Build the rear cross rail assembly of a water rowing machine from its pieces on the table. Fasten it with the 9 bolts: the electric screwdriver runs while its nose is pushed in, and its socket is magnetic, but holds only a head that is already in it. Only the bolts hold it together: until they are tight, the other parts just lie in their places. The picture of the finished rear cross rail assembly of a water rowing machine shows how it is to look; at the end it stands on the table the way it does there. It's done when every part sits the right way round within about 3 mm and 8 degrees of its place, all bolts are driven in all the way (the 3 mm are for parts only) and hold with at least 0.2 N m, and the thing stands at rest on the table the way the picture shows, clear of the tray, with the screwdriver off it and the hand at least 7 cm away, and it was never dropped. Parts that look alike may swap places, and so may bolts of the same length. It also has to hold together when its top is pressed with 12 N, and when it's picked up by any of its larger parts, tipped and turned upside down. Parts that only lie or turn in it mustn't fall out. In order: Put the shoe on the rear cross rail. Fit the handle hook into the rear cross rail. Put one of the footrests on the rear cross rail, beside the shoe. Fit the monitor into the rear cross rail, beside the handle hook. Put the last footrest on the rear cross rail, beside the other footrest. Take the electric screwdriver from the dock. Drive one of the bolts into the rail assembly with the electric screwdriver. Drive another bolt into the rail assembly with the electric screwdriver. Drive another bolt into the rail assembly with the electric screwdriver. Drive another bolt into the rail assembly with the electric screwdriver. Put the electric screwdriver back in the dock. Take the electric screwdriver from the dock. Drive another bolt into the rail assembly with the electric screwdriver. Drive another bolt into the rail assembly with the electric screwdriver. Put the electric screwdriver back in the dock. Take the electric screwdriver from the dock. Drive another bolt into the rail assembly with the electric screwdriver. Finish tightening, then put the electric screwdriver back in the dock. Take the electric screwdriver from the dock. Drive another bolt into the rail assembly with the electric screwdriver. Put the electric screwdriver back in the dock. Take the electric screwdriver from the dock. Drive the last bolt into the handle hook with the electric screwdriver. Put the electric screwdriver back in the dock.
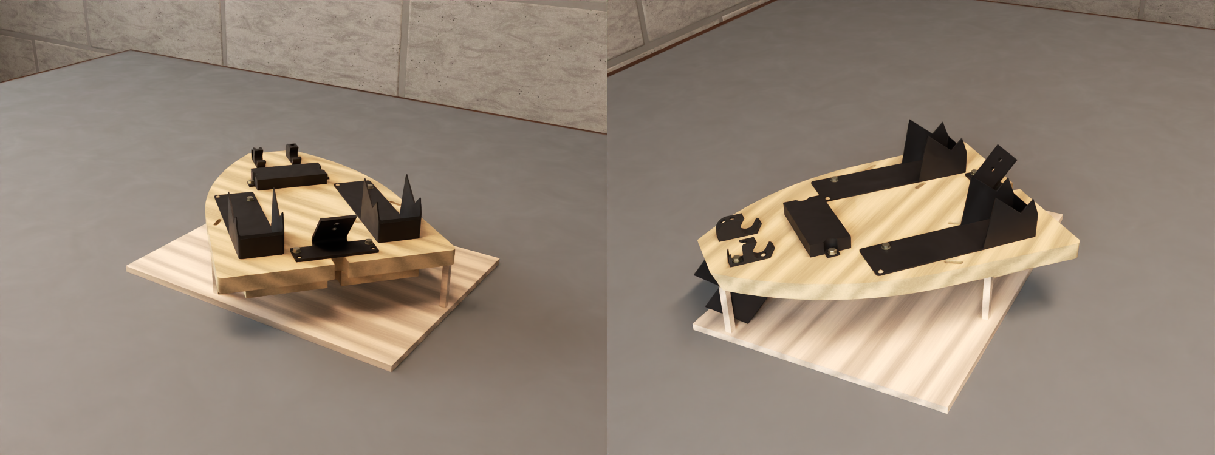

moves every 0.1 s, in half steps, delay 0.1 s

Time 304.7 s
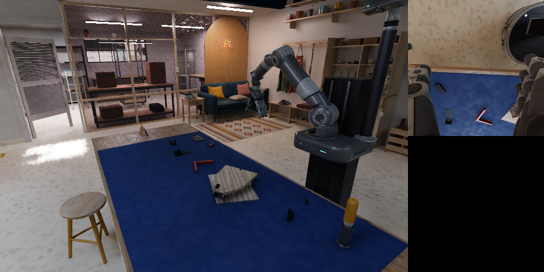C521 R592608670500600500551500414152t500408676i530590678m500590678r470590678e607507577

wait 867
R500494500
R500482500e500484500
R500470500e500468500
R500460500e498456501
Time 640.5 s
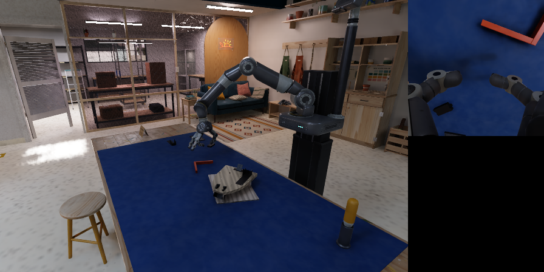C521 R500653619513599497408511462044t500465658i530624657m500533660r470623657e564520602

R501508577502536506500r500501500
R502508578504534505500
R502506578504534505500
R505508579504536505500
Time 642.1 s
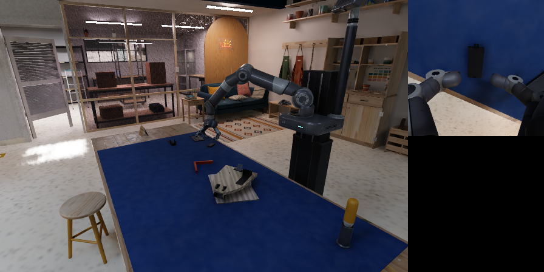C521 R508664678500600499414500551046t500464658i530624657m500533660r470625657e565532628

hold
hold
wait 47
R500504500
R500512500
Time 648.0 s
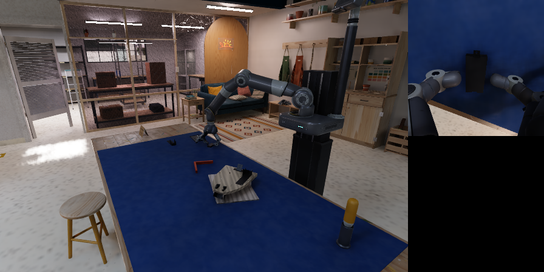C521 R508677678500600500414500551046t500464658i530624657m500533660r470625657e562541630

hold
hold
R502502499
hold
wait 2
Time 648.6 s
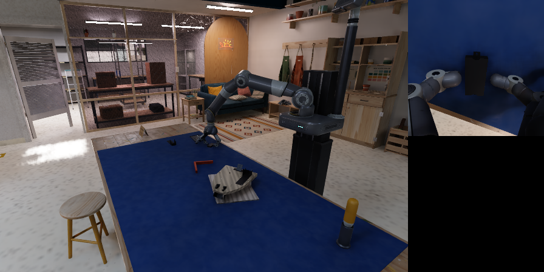C521 R508678678499600500414500551046t500465657i530624657m500534660r470625657e562541630

Rt500500499
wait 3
Rt500500501m500500501
hold
hold
Rt500499500
Rt500501500i500499501m500497499r500499501
Rt500502499i500495504m500494498r500496504
Rt500503499i500493506m500493498r500491508
Rt500499500i500501499m500502501r500499500
Ri500504497r500502498
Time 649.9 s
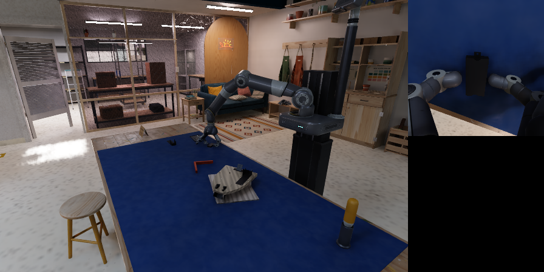C521 R508679678499600500414500551039t500466657i530620660m500528658r470620661e562541630

R500500500i500505496r500502498
Rr500504497
Rm500502501
Rm500502501
Rm500503501
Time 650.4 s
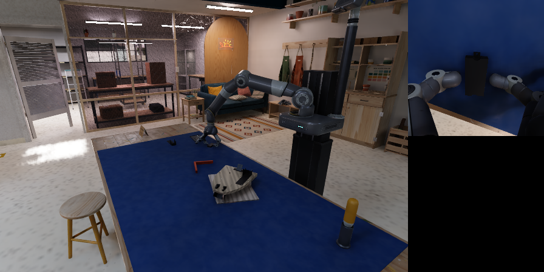C521 R508678678499600500414499551046t500464658i530625656m500533660r470625656e562541630

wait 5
R500502500
hold
hold
R500504500t500499501i500499501m500500501
Rt500501500i500497503m500496499r500498502
Rt500503499i500493506m500493498r500494505
R502502499t500504499i500493506m500492498r500492507
Rt500505499i500492506r500492507
Rt500506499i500492506m500494499r500492506
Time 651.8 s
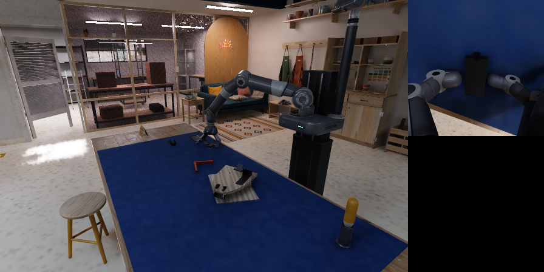C521 R508679678499600500414500551039t500466657i530621661m500528658r470621660e562542630

R500502500t500506499i500492506m500495499r500491507
R502504499i500492506r500491507
Rt500500502i500506495m500505503r500510492
Rt500499502i500508494m500506503r500511490
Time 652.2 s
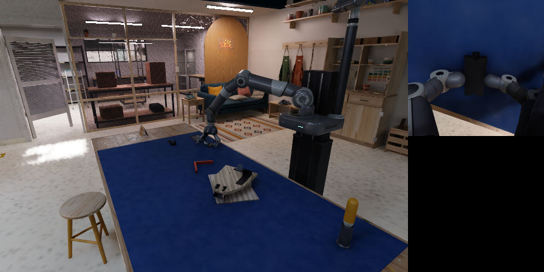C521 R507678678498600501414498550029t500471657i530616664m500523658r470615665e562541630

Rt500498502i500509493m500507503r500511490
Ri500508493m500503501
Ri500503498m500503501r500505495
Rt500498501r500503497
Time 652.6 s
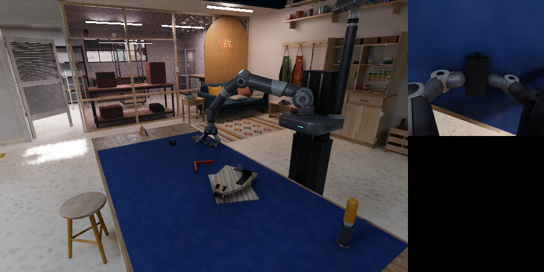C521 R508678678499600500414499551034t500471658i530625657m500528660r470623659e562541630

Rt500498501i500499501
Rr500502498
Rt500498501r500503497
Rt500500501m500500501r500502498
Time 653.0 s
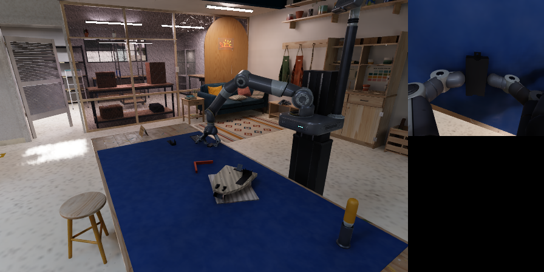C521 R508678678499600500414500551035t500470658i530625657m500528660r470622659e562542630

Rt500502499i500498502m500497499r500501499
Rt500504499i500495505m500494498r500497502
Rt500505498i500491508m500492497r500494505
Ri500491507r500492507
Rt500504499i500492506r500491507
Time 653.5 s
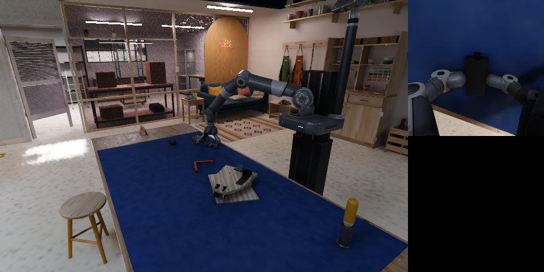C521 R508678678499600500414499551029t500472657i530620662m500525659r470619662e562541630

R503504497t500504499i500492506m500495499r500491506
Ri500492506m500494499r500491506
Rt500505498
Ri500492506r500492505
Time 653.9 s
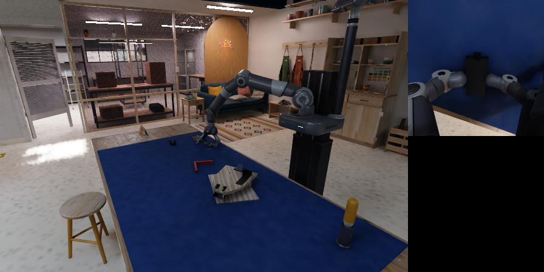C521 R507678678498600501414498550029t500473657i530616665m500525659r470615665e562541630

Rt500504499r500492505
Ri500492505m500496498r500492505
Rt500503500i500495504m500496499r500492505
Rt500502499i500497502m500497499r500492505
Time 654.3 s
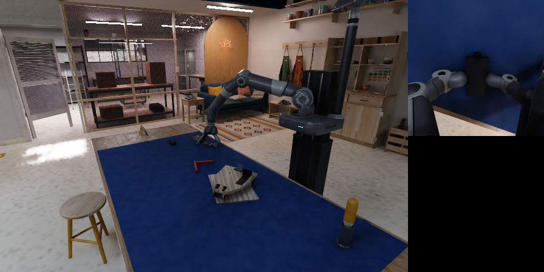C521 R507678678497600501414497550029t500473658i530614666m500525660r470613666e562540630

Rm500498499
Rt500501499i500500499m500498499r500495503
Ri500501499r500498501
Rm500497499r500499500
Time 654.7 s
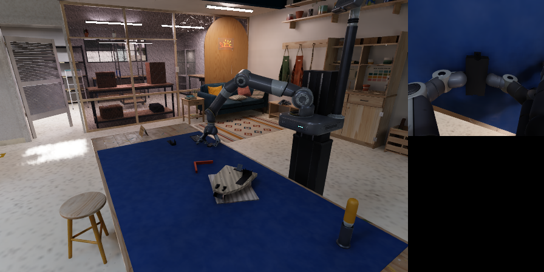C521 R507678678497600501414497550030t500473658i530615665m500526660r470613666e562540630

Rt500502499i500496503m500496498r500498502
Rr500495504
Rt500503499i500494504m500495498
Ri500492505r500492505
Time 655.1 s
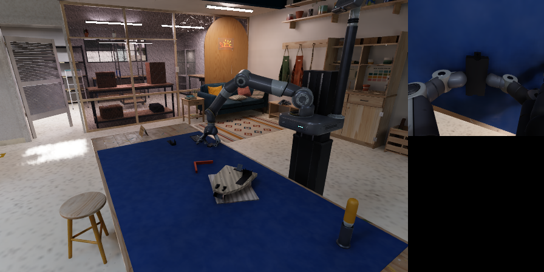C521 R508678678498600501414498551029t500473657i530616664m500525660r470615665e562541630

Ri500492505m500495498r500492505
Ri500492505r500492505
Ri500492505r500492505
Ri500492505r500492505
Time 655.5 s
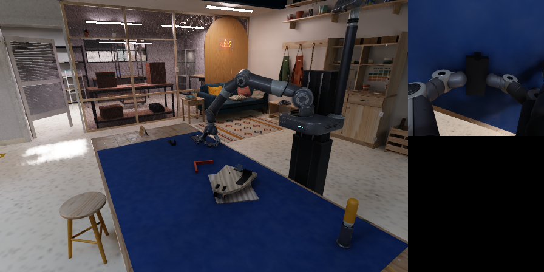C521 R507678678497600501414497551029t500473657i530613666m500525659r470613666e562540630

Ri500492505
Ri500492505r500492505
hold
Ri500492505m500496499r500492505
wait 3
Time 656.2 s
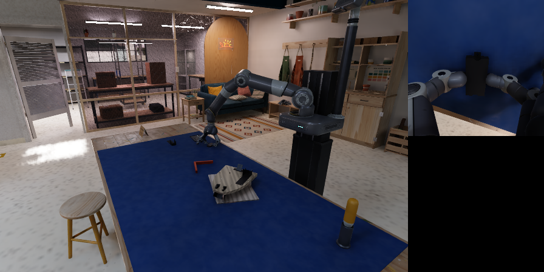C521 R507678678497600501414497551029t500473658i530612667m500525660r470612667e562540630

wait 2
Rt500502500
Ri500493504r500493504
hold
Ri500494504m500497499r500494504
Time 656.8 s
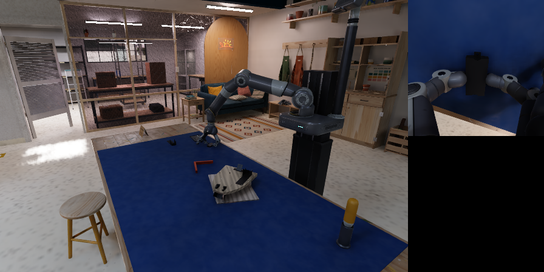C521 R507678678497600501414497551029t500473658i530611667m500525660r470611667e562540630

Ri500496503r500496503
Ri500497502r500497502
Rt500502499i500498502m500498499r500498502
Ri500499501r500499501
Ri500499501r500499501
Rm500496499
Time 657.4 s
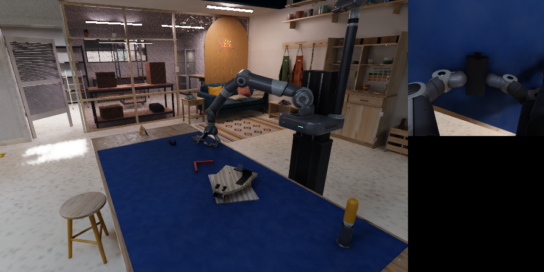C521 R508678678497600501414497551030t500473658i530614666m500526660r470614666e562540630

Ri500496502r500497502
Rt500503499i500495503r500496503
Ri500494504r500495503
Rt500502499i500493504
Ri500494504m500497499
Ri500496503
Ri500497502r500497502
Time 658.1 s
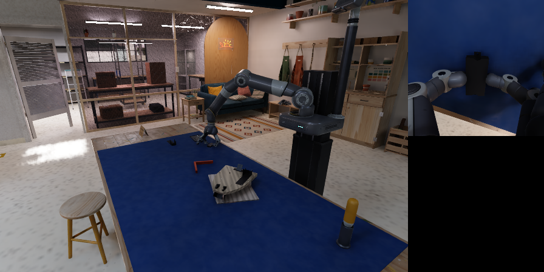C521 R508678678497600501414497551029t500473658i530613666m500525660r470613666e562540630

Ri500498502r500498502
Ri500498501r500498501
Ri500498501r500498501
R502506499m500496498
R502502499i500496503r500495503
R502496499i500495504r500494504
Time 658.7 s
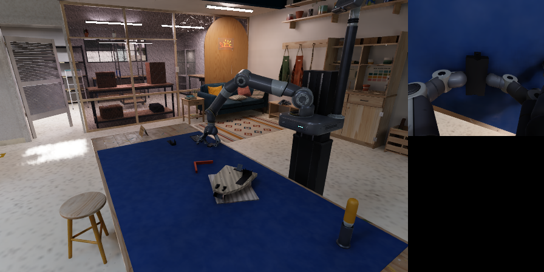C521 R508678678498600501414497551029t500473658i530614665m500525660r470614665e562540630

R502484499i500494504
R501472494i500493504r500495504
R492464481499496498500t500503499r500496503
R484462464499490498500
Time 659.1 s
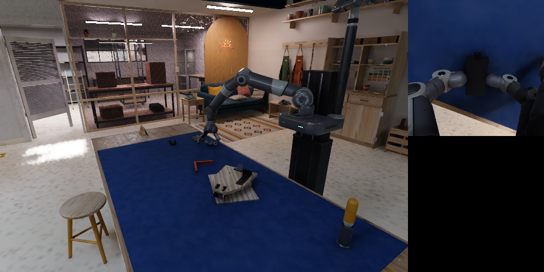C521 R507673676499600500413499550029t500473658i530606670m500525660r470608670e563537628

R476468442499486498500i500499501
R469474425499482498500
R468478415500480497500r500499500
R469480409502478499500
